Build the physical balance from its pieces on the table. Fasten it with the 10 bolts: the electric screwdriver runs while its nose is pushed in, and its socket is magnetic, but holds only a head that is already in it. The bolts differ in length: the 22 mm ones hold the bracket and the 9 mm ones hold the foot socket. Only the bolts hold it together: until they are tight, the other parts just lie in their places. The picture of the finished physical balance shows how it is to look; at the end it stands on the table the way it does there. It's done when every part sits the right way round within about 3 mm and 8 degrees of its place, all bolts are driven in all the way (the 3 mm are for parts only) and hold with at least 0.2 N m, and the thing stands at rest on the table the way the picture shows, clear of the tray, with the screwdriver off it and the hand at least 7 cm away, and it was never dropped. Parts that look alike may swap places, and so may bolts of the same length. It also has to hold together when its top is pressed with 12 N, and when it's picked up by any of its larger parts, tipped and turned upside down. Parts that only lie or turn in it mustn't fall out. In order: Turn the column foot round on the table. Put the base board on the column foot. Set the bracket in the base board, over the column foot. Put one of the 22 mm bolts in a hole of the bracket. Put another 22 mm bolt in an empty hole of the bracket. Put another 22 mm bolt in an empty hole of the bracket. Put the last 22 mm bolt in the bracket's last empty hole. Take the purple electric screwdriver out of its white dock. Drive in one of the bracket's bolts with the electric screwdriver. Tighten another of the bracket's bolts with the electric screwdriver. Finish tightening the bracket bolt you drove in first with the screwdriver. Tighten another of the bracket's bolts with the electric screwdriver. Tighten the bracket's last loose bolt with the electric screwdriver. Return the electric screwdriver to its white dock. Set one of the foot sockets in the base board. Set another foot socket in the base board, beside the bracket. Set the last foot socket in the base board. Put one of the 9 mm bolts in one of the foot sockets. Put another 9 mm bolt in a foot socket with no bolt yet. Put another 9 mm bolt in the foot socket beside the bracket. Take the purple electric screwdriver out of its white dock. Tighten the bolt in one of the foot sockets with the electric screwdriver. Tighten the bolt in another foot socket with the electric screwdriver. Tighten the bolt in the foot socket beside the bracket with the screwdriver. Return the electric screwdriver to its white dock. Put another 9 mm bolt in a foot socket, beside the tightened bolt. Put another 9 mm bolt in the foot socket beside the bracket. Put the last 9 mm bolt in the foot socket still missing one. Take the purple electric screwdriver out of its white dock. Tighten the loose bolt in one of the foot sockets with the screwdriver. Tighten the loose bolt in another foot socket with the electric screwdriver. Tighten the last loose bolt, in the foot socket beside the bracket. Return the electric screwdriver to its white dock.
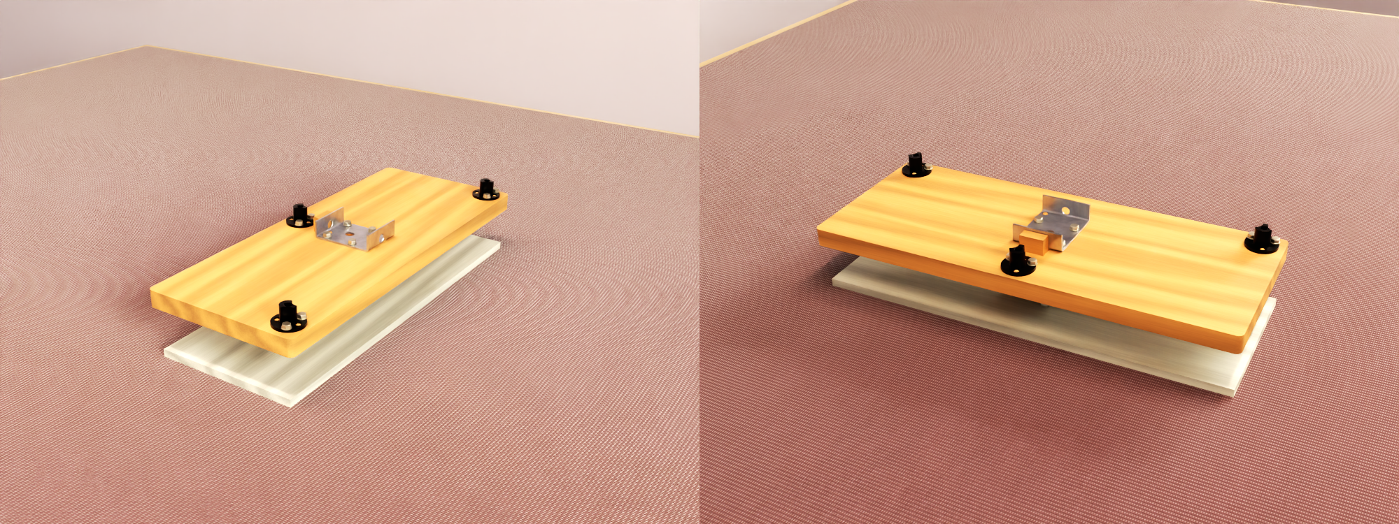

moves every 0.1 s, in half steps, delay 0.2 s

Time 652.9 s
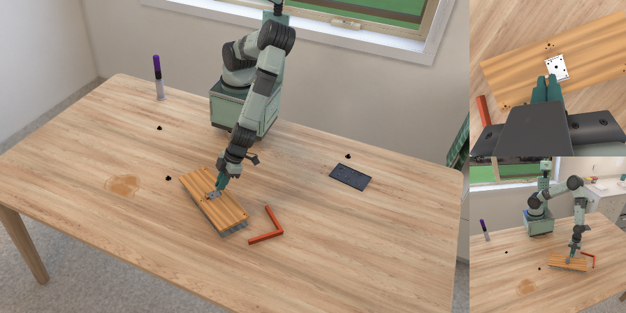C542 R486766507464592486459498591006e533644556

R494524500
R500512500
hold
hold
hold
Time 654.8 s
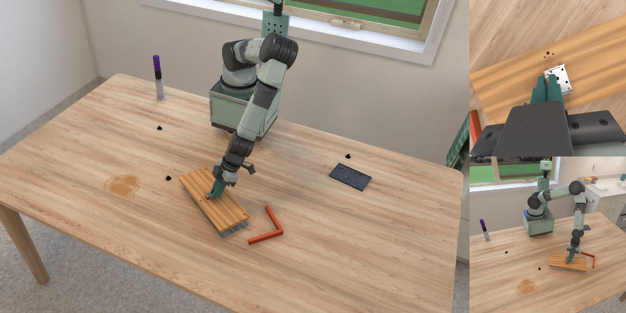C542 R483773506460591485461498592006e535653551

R500510500
hold
hold
hold
hold
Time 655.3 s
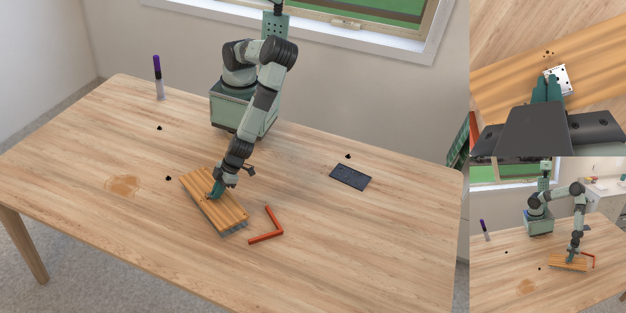C542 R483775506460591485461498592006e535654550

hold
hold
hold
hold
R500500500500500500518
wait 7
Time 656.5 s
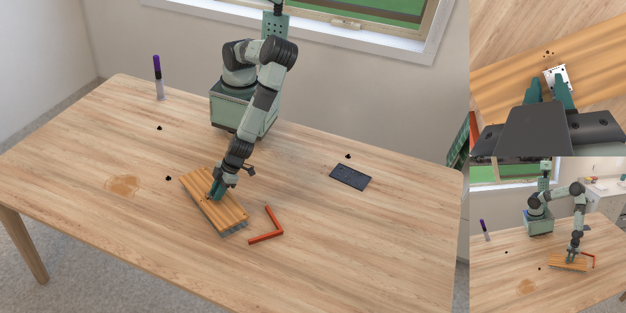C542 R483775506460591485461498592024e535654550

hold
hold
hold
hold
hold
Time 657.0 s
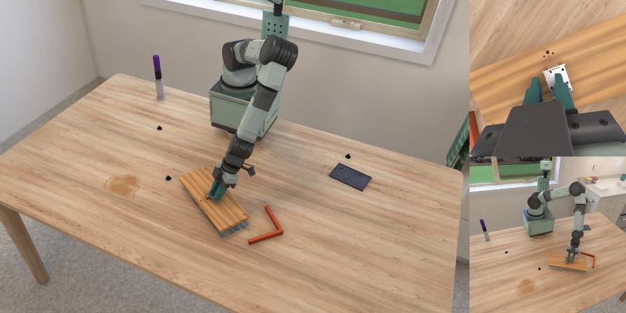C542 R483775506460591485461498592024e535654550

hold
hold
hold
hold
hold
